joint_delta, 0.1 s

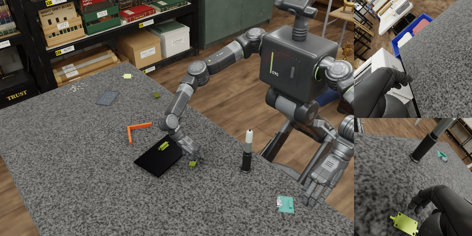R joints 76 15 -93 41 123 -78 -102, 534 -94 36, 0 -1 -100, -48 88 -1, 50, tips 15 14 124, 24 79 126, 6 80 126, -10 40 66, -21 39 60. L joints 60 68 -28 89 69 -85 9, 509 479 315, -1 0 -100, -100 0 1, 96, tips 15 12 123, 21 -106 124, 4 -106 125, -13 -107 122, -28 -104 102. Torso joints 295. Base. Camera 1225 799 1155, -45 -65 -61, -80 60 -5

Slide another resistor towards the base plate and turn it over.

R511511505523498496518499t500500500i500500500m500500500r500500500l500500499 Lt500500500 B500500500
